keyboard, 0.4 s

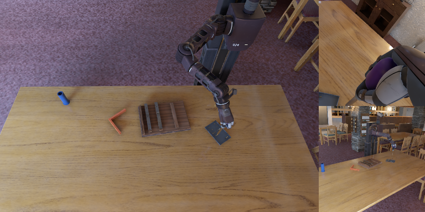R 372 925 475, 18 98 6, 27 1 -96, 21, tips 13 23 105, 18 55 104, 5 58 104, -8 36 47, -18 35 43. Base. Camera 1180, 1 85 52, 100 -2 0

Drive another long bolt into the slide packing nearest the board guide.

> a67 f1 w9 e10 x15
